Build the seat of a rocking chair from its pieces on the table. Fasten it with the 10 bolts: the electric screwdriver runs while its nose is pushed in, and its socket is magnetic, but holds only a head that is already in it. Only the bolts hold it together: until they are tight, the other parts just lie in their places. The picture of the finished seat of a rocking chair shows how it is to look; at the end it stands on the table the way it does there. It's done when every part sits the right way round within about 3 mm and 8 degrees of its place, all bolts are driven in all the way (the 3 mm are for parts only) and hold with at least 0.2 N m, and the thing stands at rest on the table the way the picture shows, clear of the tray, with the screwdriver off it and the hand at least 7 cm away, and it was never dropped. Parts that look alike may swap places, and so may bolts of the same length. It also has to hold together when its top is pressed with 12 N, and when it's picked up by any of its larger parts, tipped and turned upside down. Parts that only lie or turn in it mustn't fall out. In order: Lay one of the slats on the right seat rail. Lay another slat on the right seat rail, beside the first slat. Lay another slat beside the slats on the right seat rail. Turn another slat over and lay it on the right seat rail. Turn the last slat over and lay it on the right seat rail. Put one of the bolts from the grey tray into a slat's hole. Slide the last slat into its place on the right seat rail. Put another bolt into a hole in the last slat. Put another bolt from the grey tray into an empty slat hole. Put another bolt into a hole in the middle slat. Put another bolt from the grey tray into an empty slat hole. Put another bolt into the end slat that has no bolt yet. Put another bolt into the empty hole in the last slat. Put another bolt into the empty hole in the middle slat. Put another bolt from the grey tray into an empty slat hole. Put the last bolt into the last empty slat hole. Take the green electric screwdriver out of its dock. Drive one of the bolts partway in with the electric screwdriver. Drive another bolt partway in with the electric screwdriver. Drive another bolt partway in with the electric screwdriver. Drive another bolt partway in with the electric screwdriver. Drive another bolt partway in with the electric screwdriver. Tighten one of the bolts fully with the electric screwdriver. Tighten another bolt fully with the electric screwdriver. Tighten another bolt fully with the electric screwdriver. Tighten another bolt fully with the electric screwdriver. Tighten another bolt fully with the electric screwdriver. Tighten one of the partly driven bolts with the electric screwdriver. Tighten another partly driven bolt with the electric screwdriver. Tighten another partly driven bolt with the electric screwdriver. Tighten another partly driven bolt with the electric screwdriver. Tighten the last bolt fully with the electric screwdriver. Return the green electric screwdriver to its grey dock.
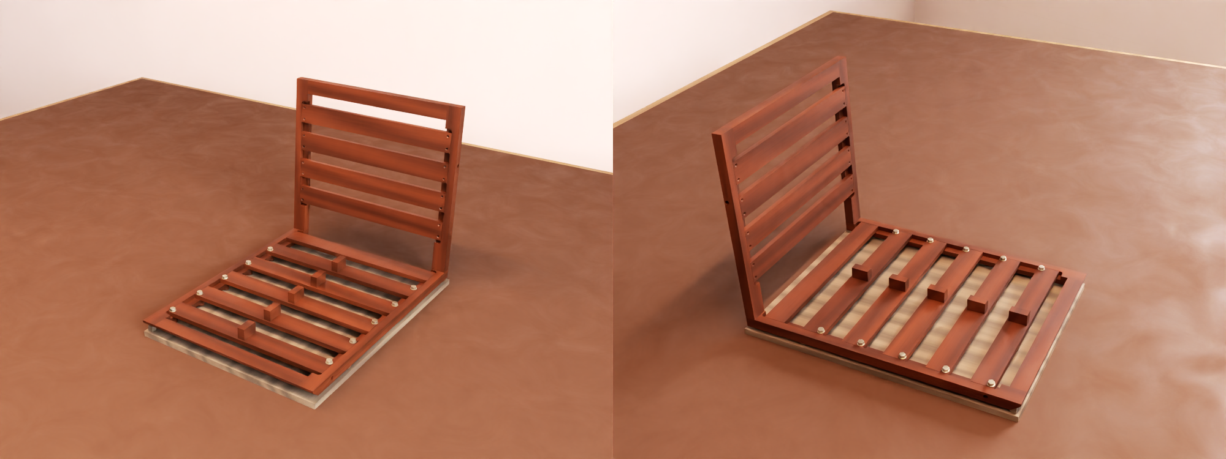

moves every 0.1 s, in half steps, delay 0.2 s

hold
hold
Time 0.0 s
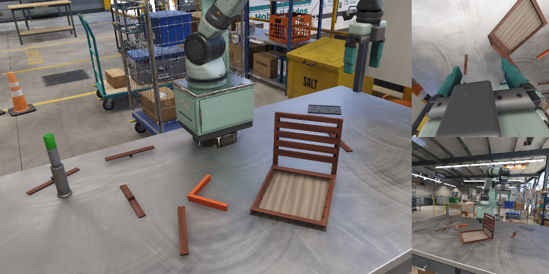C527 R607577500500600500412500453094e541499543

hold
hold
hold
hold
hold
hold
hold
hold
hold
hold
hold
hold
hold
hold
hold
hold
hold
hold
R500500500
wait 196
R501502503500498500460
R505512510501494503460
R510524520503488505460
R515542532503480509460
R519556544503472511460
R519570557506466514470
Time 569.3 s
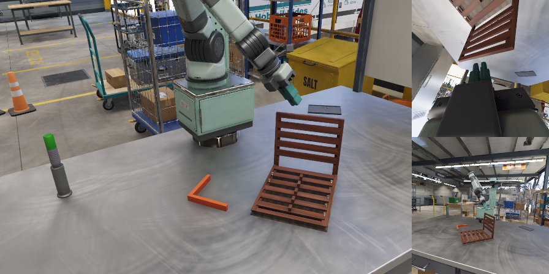C527 R562603505559581500452536580006e476496525

R437568448523552512500
R443576450522552516500
R449580456520548517500
R454588460518546516500
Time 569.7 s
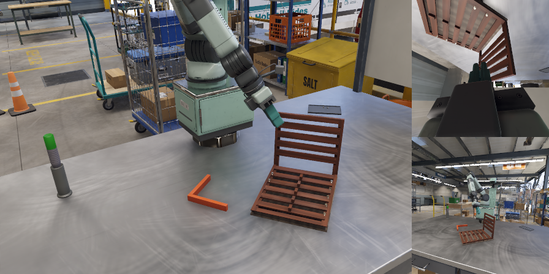C527 R547617493552585493486516598006e474500521

R462590462515544518500
R469588465513540517500
R474584469510536516500
R479578474508530515500
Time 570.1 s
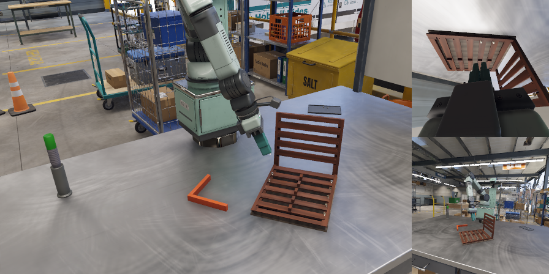C527 R537636484538592490519503598006e483508510

R485564481507522511500
R490552486504514508500
R494536492501508504500
R499524497501504503500
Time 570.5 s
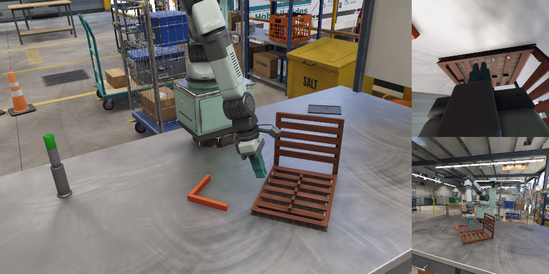C527 R533652479527596490538499592006e492518501

R498512499499502502500
R500504500
hold
hold
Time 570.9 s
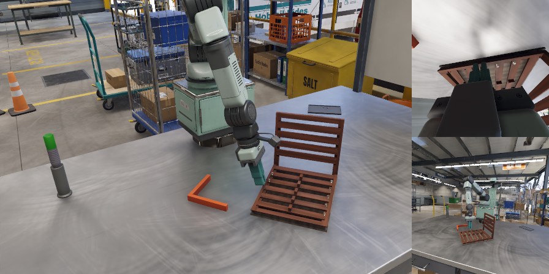C527 R533657478525596489541500591006e494523498

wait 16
R501502498
R503504497
R508504496
R508504496
R505502497
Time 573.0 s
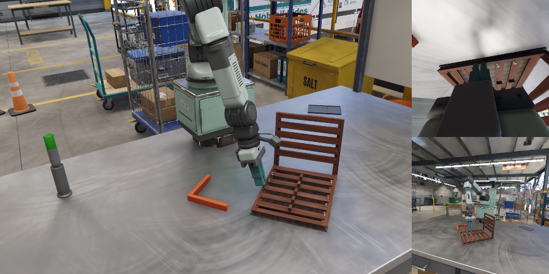C527 R533657478525596489541500591006e494524497

R503502499
hold
R500504500
hold
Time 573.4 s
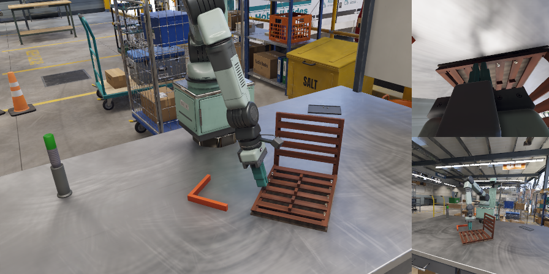C527 R534658477525596489541500591006e495524497

R500504500
hold
R500502500
R498502499
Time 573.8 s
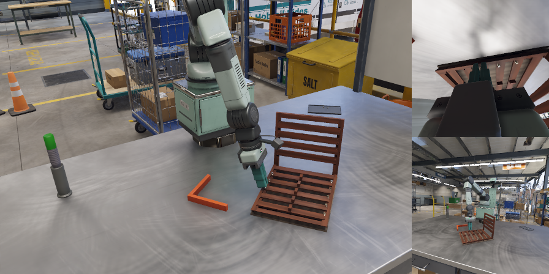C527 R534658477525596489541500591006e495525497

hold
R501500498
hold
hold
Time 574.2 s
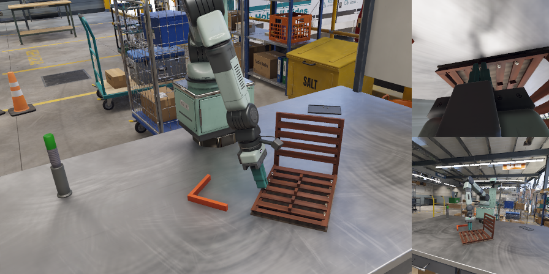C527 R534659477525596489541500591006e495525497

hold
R501500503
hold
R499500502
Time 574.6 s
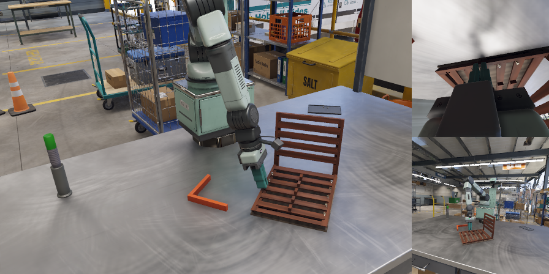C527 R534659477525596489541500591006e495525497

R497500501
hold
R498502499501500498500
R498502499499500496500
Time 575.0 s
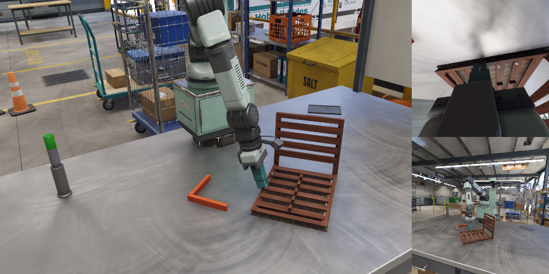C527 R534659477525596489541500591006e495525497

R498502499496500492500
R500502500496500492500
R500504500496500492500
R500504500498500493500
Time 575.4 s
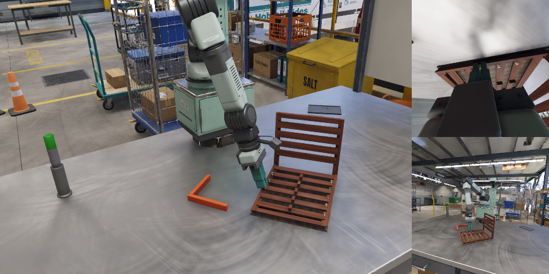C527 R534659477528595488541500591006e489527496

R498502499
hold
R499502497
hold
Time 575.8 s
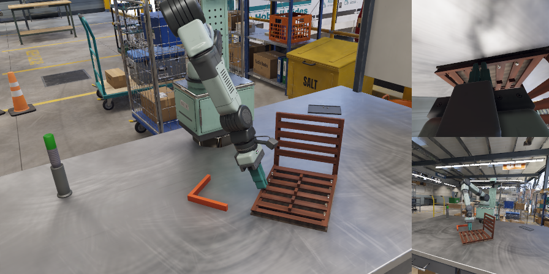C527 R534659477533594486541499591006e482530495

R500504500
hold
R501502498
R501502498
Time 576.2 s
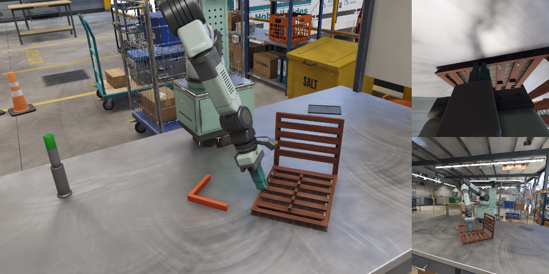C527 R534660477532594486541499591006e482531495

hold
hold
hold
hold
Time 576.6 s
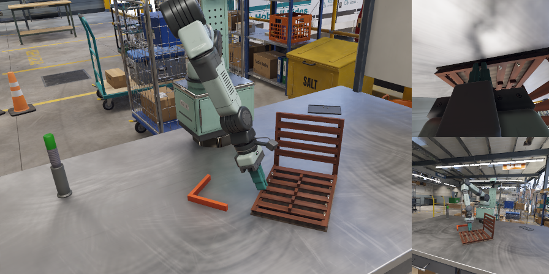C527 R534660477532594486541499591006e482531494

hold
hold
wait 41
R502502501498500499505
hold
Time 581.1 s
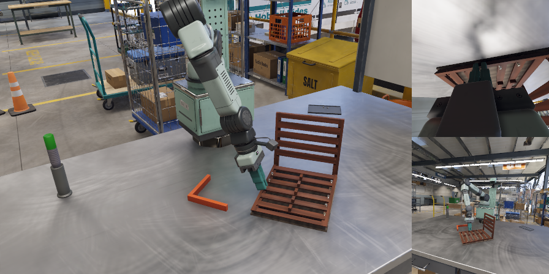C527 R534660477532594486541499591006e482531494

hold
R501502503
R500500500
R500490500
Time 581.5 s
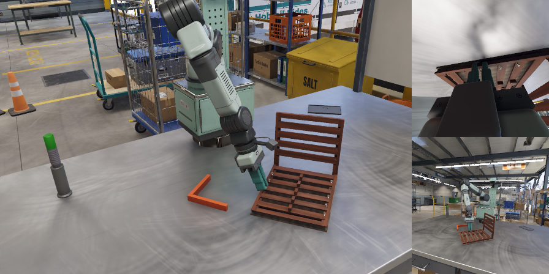C527 R534660477533593485541500591011e481531494

R502478501
R503456505497494501500
R505438510495484503500
R510422514491472503500
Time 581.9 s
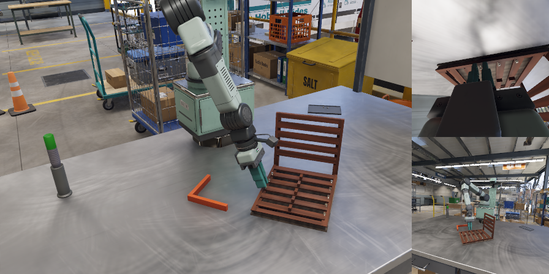C527 R534657477533593485540500592011e482529495

R518410523488460505500
R524410529486450506500
R530410531481444506500
R537412535479440506500
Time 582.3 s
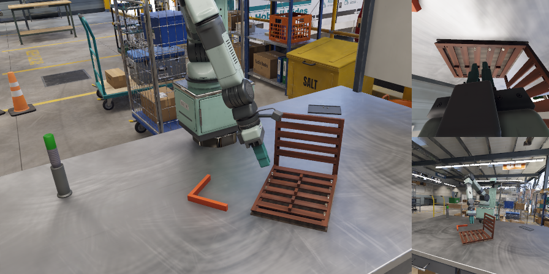C527 R537639481533593486517509598011e487512506

R540412538479436508500
R546418538479434508500
R553428538479432506503e509460562
R559440538480434504500
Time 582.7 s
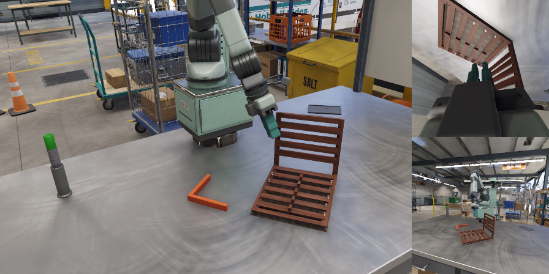C527 R545619489535593487470525592011e494496523

R563448539480434504500
R568458543480434504496
R574466545480432502500
R581476549481432500500
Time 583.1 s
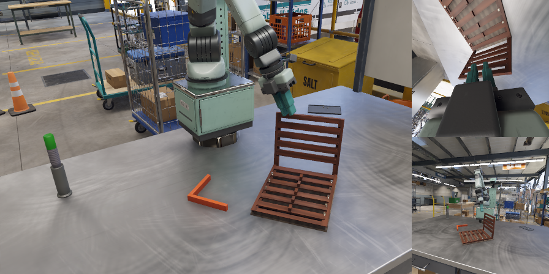C527 R558606498537592490429535561014e496489535

R583484554483432501500
R582492558483436501500
R581500560484438499500
R583508563484440499500
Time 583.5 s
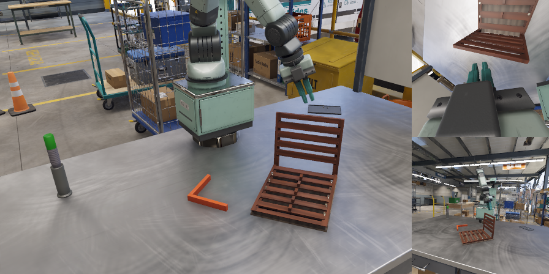C527 R576601509539592497409539512010e502488537

R578512565484444497500
R576518569484444497500
R574522570486444498500
R570526571487448496500
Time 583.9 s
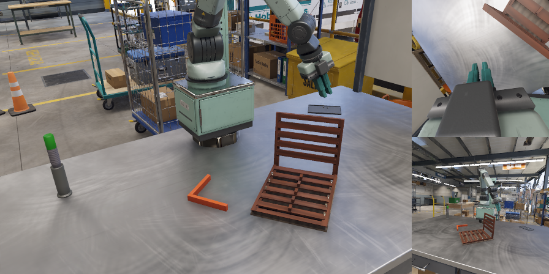C527 R593603523540591503414539466010e512491534

R566528574487448494500
R559528576487452494500
R556530579489454496500
R553532584489452496500e565532508
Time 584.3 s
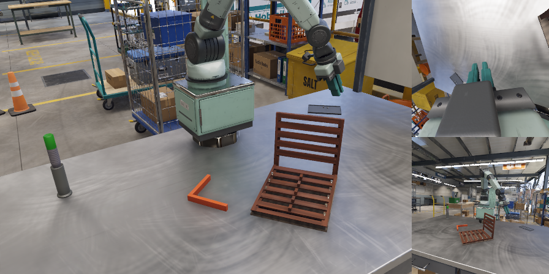C527 R608609539540591511436536432010e526496533

R551532584487454494500
R548534585490456492500
R547536589490456492500
R542536585489458494500
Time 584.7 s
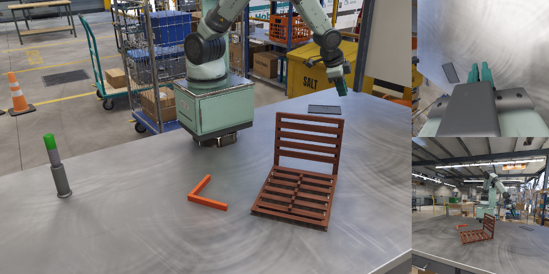C527 R620616557539591516466530411010e540503535

R538540590489458494500
R530540588492460493500
R527540591492460493500
R527540593490460491500
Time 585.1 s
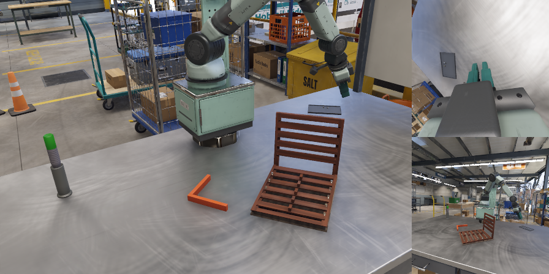C527 R629625577537591522498524403010e555510542

R525540590492460491500
R521540591492460493500
R517540590492462493500
R513542595492462491500
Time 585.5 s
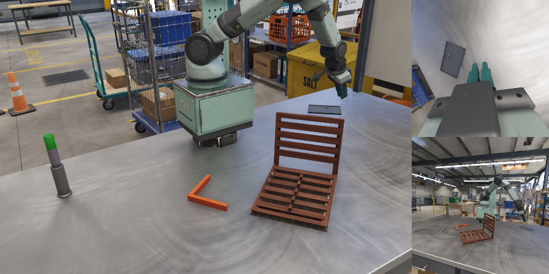C527 R634634597534590527529517406010e566519552

R509544589492464491500e535546547
R505544590494464492500
R503544589494464492500
R502540585494468492500
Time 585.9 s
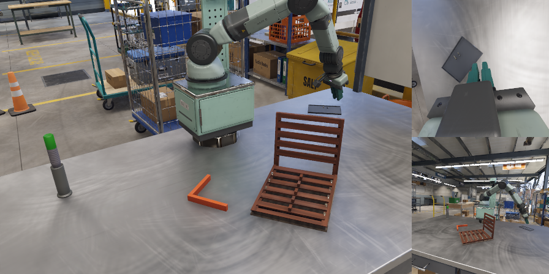C527 R637644617531590531556509418010e575529562

R498536577496472492500
R497530562496478492500
R498528552497482495500
R500524534499488497500
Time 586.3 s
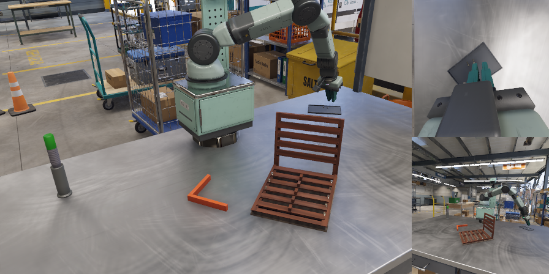C527 R637652635528589535574503433010e581540572

R499518516499494497500
R499508510499496497500
hold
hold
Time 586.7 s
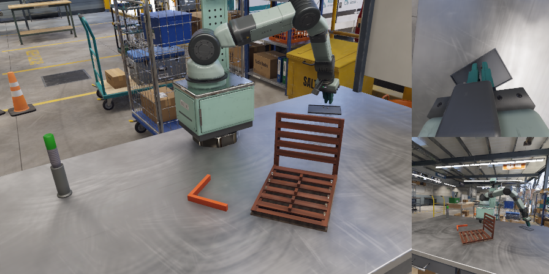C527 R636657641528589535579500439010e582545578

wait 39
R500502500502500501500
R500502500507500498500
R502502501513502494500
R502504501520502492500
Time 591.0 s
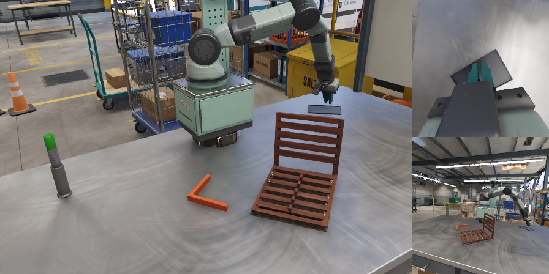C527 R636657641527589536579500439010e582546578

R498506499524500491500
R499506497526500490500
R498504499525502489500
R499504497525502489500e503510505
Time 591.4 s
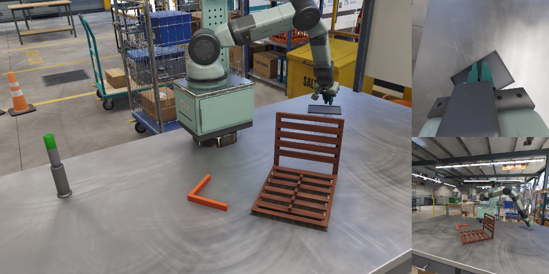C527 R636658641533582547579504439010e583546577

R501504498522502490500
R499506497522502490500
R501506498517500493500
R501508498510500495500
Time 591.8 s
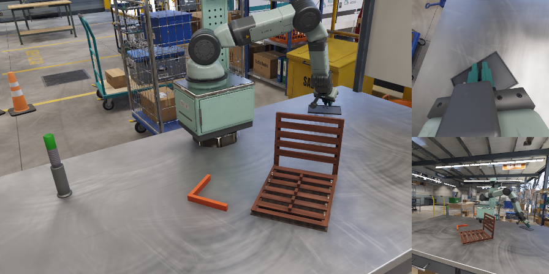C527 R636659641539569561579509439010e583548577

R500506500505500497500
R500506500
R502504501
R500504500
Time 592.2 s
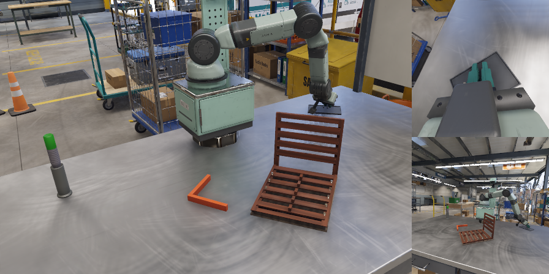C527 R636660641542562566579511440010e584552574

R500504500
R500504500
hold
R500502500
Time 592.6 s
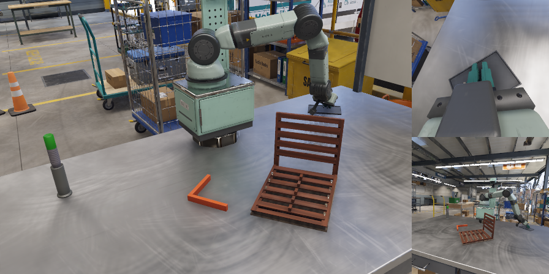C527 R636661641542562567579512440010e584553574

hold
R500502500
R500502500
R500502500
R500504500
R500500500
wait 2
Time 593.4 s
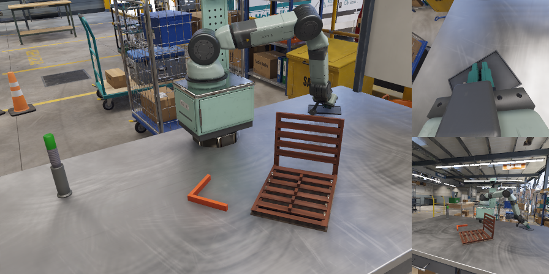C527 R636662641542562567579511440010e584554574

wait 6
R500502500500500500496
hold
hold
hold
R500502500500500500497
hold
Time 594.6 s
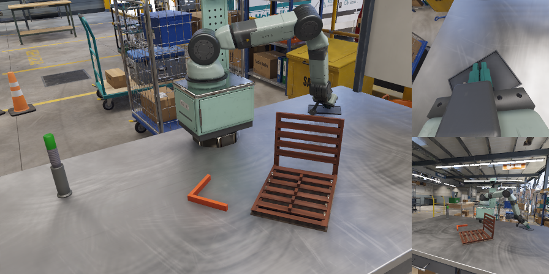C527 R636662641542562567579512440006e584554574

hold
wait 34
R501494498
R499482497
R499466485499506504500
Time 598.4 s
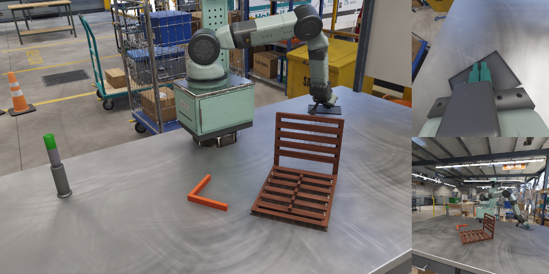C527 R636662641542562567579511440006e584554574

R499454464498512508500
R498452441496518511500
R495454425497522516500
R491454411496526520500
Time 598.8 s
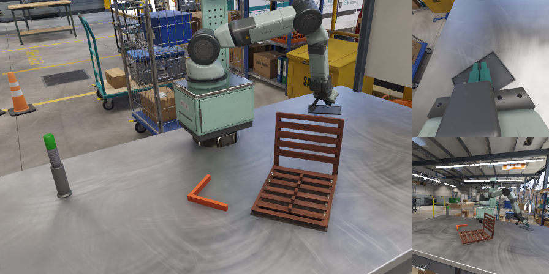C527 R636655637543563564576513436006e583546572

R488454406495530522500
R484454407495532522500
R482454408496532520500
R478456407496532520500
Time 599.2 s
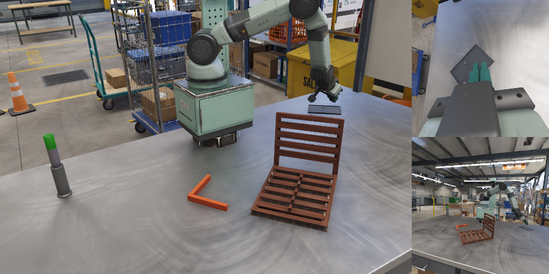C527 R634645618546571553559520422006e576532562

R475456402495536522500
R472458405497536522500
R469462408498538520500
R466462411498538520500
